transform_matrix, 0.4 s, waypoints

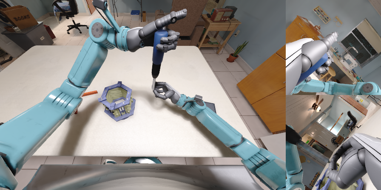R 436 -41 173, -24 95 19, 97 24 2, 0, tips 18 41 106, 19 53 107, 7 45 63. L 385 -71 401, -85 -53 2, -53 85 1, 0, tips 66 -95 80, 22 -46 80, 5 -40 76. Base. Head 0 55. Camera 168 0 523, 57 0 -82, 0 -100 0
right matrix: 0.029 0.970 -0.242 0.436 -0.192 0.243 0.951 -0.041 0.981 0.019 0.193 0.173; gripper: 0.000; thumb: 0.018 0.041 0.106; index: 0.019 0.053 0.107; middle: 0.007 0.045 0.063
left matrix: 0.022 -0.531 -0.847 0.385 -0.003 0.847 -0.531 -0.071 1.000 0.014 0.017 0.401; gripper: 0.000; thumb: 0.066 -0.095 0.080; index: 0.022 -0.046 0.080; middle: 0.005 -0.040 0.076
base: 0.000 0.000 0.000
head: 0.002 0.961

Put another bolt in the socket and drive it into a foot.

right matrix: 0.029 0.969 -0.245 0.436 -0.193 0.246 0.950 -0.039 0.981 0.020 0.194 0.175; thumb: 0.018 0.045 0.104; index: 0.020 0.051 0.106
left matrix: 0.016 -0.531 -0.847 0.384 -0.005 0.847 -0.531 -0.071 1.000 0.013 0.011 0.401; thumb: 0.064 -0.096 0.080; index: 0.022 -0.046 0.076; middle: 0.005 -0.041 0.071
